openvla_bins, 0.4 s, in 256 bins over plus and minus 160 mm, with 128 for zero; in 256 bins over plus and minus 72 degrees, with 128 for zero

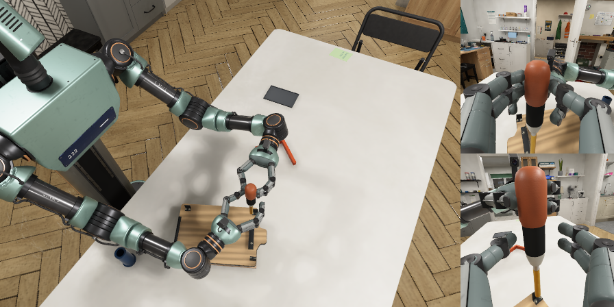R 61 140 903, 66 -67 34, 75 53 -40, 55, tips 0 -37 146, 12 35 147, -12 36 147. L 61 101 870, -37 79 -49, -93 -28 25, 27, tips 0 22 144, 12 -22 146, -12 -22 146. Base. Camera 1088, -5 -56 -83

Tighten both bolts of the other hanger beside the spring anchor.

129 127 129 128 128 128 112 128 128 128 128 128 128 128 128 128 129 127 129 128 128 128 25 128 128 128 128 128 128 128 128 128 129 187 128
